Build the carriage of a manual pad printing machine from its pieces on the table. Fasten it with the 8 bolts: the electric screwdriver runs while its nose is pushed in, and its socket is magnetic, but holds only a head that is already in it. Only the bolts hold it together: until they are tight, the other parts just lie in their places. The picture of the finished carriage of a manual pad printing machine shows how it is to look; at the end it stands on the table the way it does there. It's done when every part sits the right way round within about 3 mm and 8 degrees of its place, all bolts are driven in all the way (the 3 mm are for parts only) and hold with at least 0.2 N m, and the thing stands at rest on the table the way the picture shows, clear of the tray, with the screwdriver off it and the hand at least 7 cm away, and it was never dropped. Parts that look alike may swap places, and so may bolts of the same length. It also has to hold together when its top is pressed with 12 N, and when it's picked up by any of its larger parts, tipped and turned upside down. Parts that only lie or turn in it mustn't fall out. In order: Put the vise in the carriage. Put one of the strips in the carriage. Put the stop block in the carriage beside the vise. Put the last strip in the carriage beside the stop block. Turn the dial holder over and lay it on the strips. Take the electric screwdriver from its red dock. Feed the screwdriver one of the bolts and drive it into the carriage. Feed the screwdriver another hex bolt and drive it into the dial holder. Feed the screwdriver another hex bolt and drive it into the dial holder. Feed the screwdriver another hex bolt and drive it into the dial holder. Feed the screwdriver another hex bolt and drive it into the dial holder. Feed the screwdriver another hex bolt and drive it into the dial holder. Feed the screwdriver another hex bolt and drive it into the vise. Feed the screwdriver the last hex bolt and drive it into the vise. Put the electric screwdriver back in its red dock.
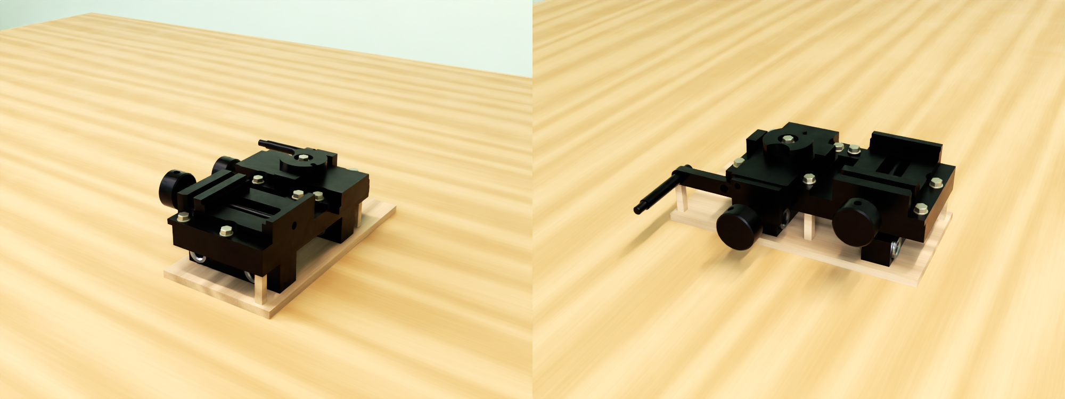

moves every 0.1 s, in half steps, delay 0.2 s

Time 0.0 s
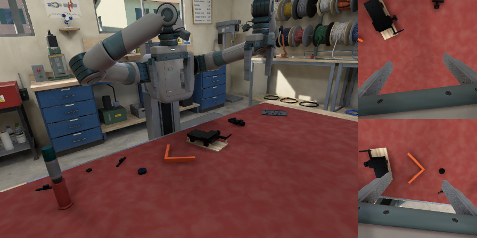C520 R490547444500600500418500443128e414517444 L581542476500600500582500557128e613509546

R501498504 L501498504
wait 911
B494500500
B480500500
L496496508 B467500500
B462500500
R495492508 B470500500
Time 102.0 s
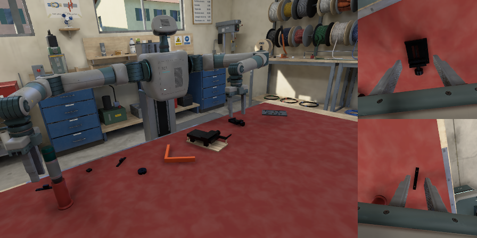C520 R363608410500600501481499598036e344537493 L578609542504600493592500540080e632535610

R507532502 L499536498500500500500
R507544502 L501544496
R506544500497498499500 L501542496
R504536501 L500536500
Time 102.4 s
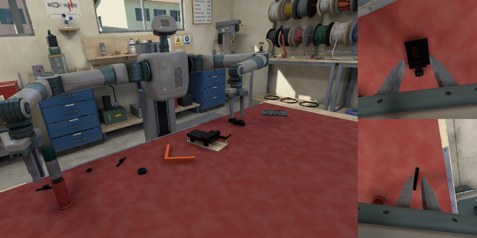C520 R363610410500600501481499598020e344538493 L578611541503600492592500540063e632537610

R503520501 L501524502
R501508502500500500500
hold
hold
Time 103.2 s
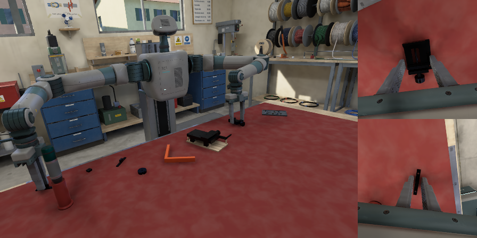C520 R364618410500600501480500598020e345538492 L578619541503600492592500540063e632541609

R501498502 L501498502500500500490
L501498502500500500490
hold
hold
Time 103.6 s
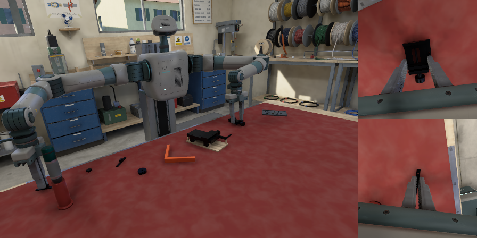C520 R364618410501600501480500598007e345538492 L578619541503600492592500540051e632541609

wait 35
R501494502
R501482502
R503462503
R508432505
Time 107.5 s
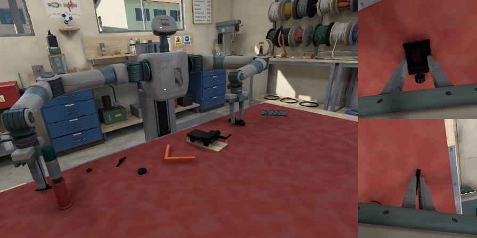C520 R364618410501600501480499598007e345538492 L578619541503600492592500540051e632541609

R521412512500498500500
R545404518500494500500
R568414529500492500500
R592438537500490500500
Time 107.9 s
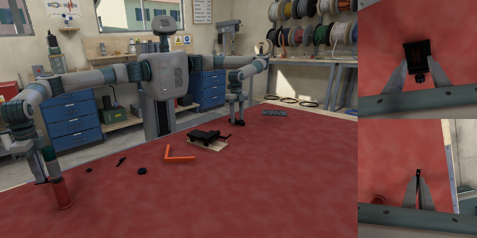C520 R365610410501600500480500598007e344537493 L578619541504600492592500540051e632541609

R607464544500488500500
R615482548502488499500
R620490550502486499500
R620494550502486499500
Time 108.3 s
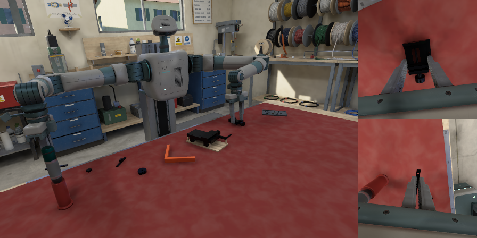C520 R379598415500600499475501597007e344537493 L578619541503600492592500540051e632541609

R620498550502486499500
R618500551501488497500
R619498548501488497500
R619498548499488498500e540488458
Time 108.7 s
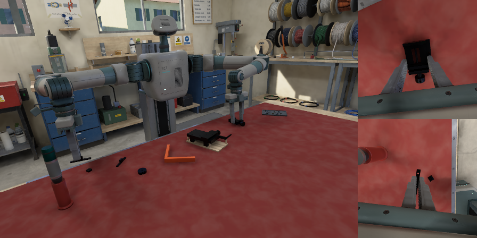C520 R398598423499600500467500594007e347536490 L578619541503600492592500540051e632541609

R621496548500486500500
R619496548500486500500
R619498548502486499500e558490449
R618498549501486497500
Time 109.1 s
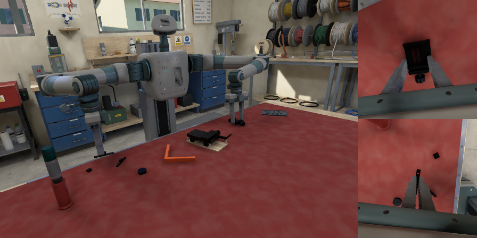C520 R418598430500600500461500592007e352535484 L578619541503600492592500539051e632541609

R619498548501486497500e568486448
R620498550499486498500
R620498550500488500500
R620498550500488500500e589488447
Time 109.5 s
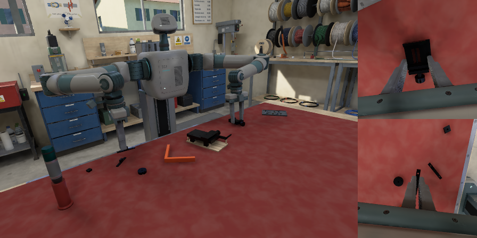C520 R438598438500600500453500588007e362533475 L578619541503600492592500540051e632540609

R618498549502486499500
R618496549500486500500
R619496548499486498500
R620498550499486498500
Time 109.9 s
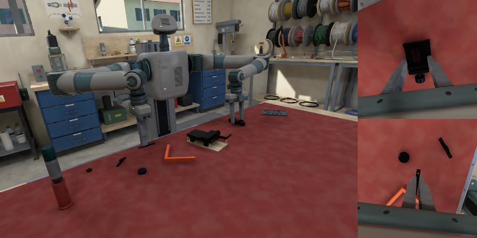C520 R458598445500600500447500585007e376531466 L578619541503600492592500540051e632541609

R619500548501486497500e614490461
R619498548502488499500
R619496546500488500500
R619494546499488498500
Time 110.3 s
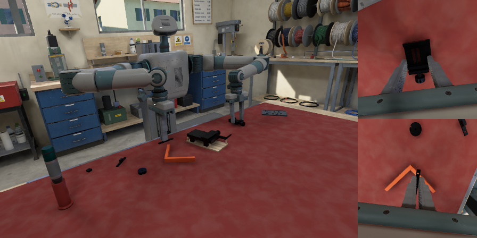C520 R478598453500600500440500580007e394530458 L579619541503600492592500540051e632541609

R619496546499486498500
R619498548499486498500
R619498548499486498500e630494494
R619498548499486498500
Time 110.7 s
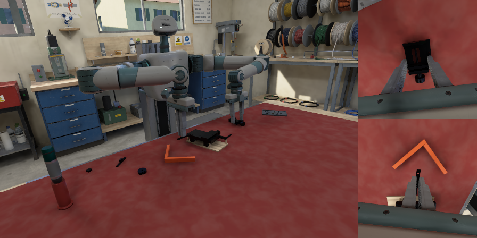C520 R498598460500600500434499576007e414529454 L579619541503600492592500540051e632541609

R617500547499488498500
R610508545499488498500
R595514540499490498500
R563520528499492498500
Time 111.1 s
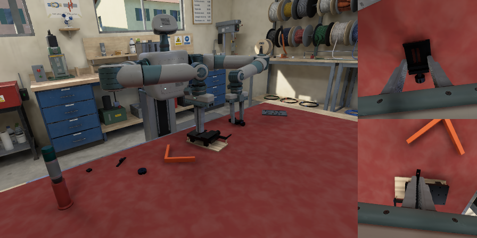C520 R519598468500600500429499570007e435528453 L579619541503600492592500540051e632540609

R533524516
hold
R501510502
hold
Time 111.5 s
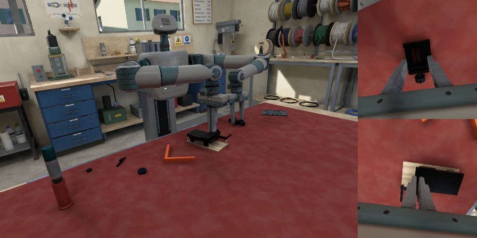C520 R532601473500600500425500566007e449530455 L579619541503600492592500540051e632540609

hold
hold
hold
hold
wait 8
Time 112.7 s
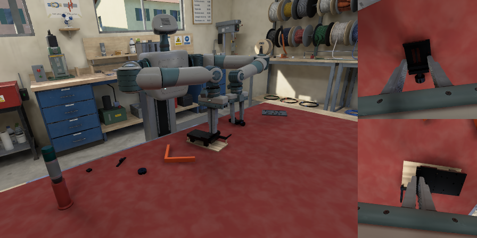C520 R532602473500600500425500566007e449531455 L579619541503600492592500540051e632540609

hold
R498504501
R498512501
R498518501500498500500
R496520501
R496518501
R496516501500500500500
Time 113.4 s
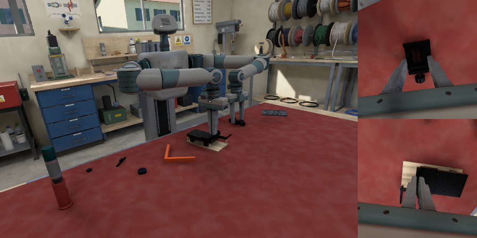C520 R532604473500600500425500566007e449532455 L579619541504600492592500540051e632540609

R494512502
R494508502
hold
R495500498
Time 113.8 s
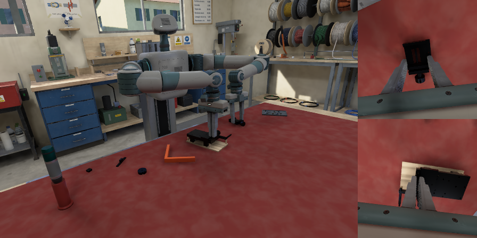C520 R532607473500600500425500566007e449533455 L579619541503600492592500540051e632540609

R497500497
R501500496
R503500497
R504500501
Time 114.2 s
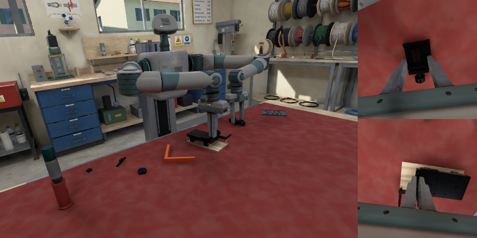C520 R532608473500600501425500566007e448534454 L579619541503600492592500539051e632540609

R503500503
R500500506
R498500507
R494500506
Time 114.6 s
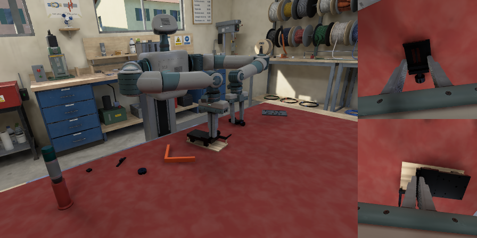C520 R532608473500600501425499566007e449534455 L579619541504600492592500540051e632540609

R493500505
R494500500
hold
R498502501
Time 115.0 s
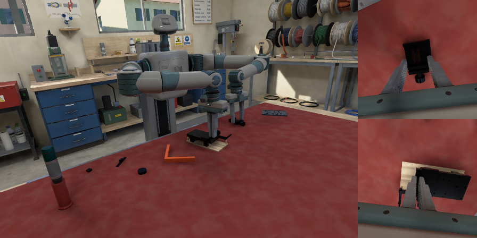C520 R532608473501600500425501566007e449534454 L579619541503600492592500540051e632540609

hold
hold
hold
hold
hold
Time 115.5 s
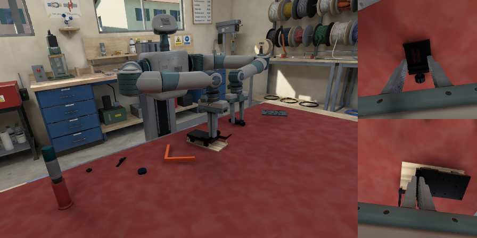C520 R532608473500600500425500566007e449534455 L579619541504600492592500540051e632540609

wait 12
L498490501
R498500501500500500515 L498478501
R498498501500500500508 L496450499500498500500
L492418496500494500500
R498488501 L477402485500480500500
R496476501 L458400471498464501500
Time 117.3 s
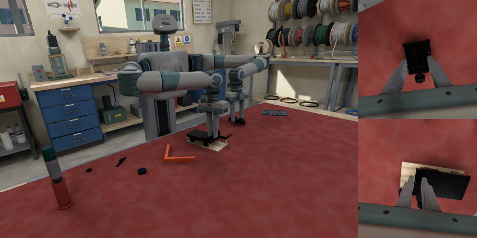C520 R532608473500600500425500566015e449534455 L579615541503600492592500540051e632539609

R489456500500504500500 L434420454501444502500e475452407
R476440494500512500500e480466499 L419444440501426504500
R448444487500530500500 L407468430501416504500
R417460477500550500500 L403482425499410504500
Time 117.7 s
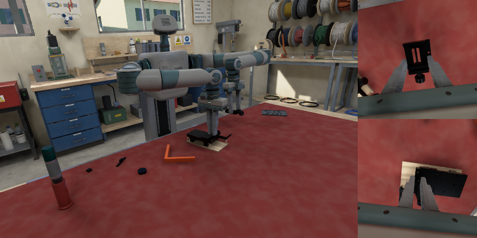C520 R531604473500600500426500567015e448532455 L572600536504600493580501560051e630531601

R392486473500566500500 L399492426499410504500
R380496469500572500500 L399496426499408504500
R378498468500574500500 L399496426499408504500
R377498466500574500500 L399496426499408504500
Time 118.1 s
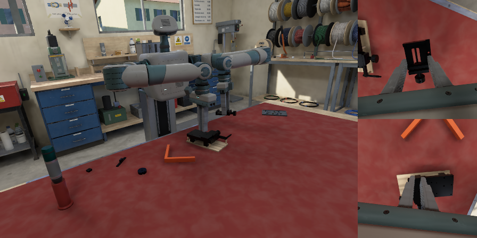C520 R518598469500600500447500585015e437528453 L556598523505600496540502592051e622527579

R378498468501574502500e378500510 L400496428499408504500
R380496467501576502500 L400496428499408504500
R380496467501576502500 L400496430498408505500
R378496468500574500500 L400496430498408505500
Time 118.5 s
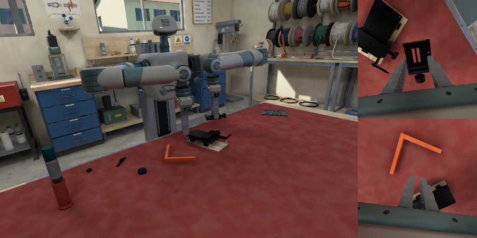C520 R497598463501600500488500599015e415528454 L539598511504600499488502599051e609527560

R378498468500574500500 L406504434498414505500
R378498468500574500500e385504539 L416514439499422504500
R378498469501574502500 L439522456499442503500
R378498469501574502505 L466528476499466503500
